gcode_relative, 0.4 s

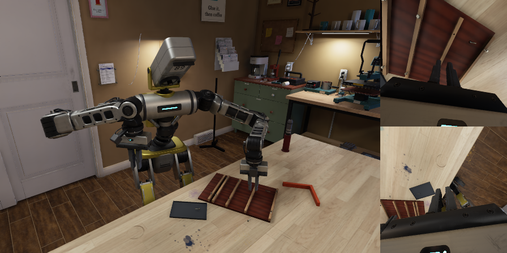R 386 -224 256, 0 0 -100, -57 -82 0, 11. L 443 261 60, 6 4 -100, 64 76 7, 15. Base. Camera 1121 -346 679, -85 38 -36, 41 91 0

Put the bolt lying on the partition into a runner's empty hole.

T2 G91 G1 X-11.2 Y24.3 Z4.4 A1.0 B-14.4 C33.7 S12.9
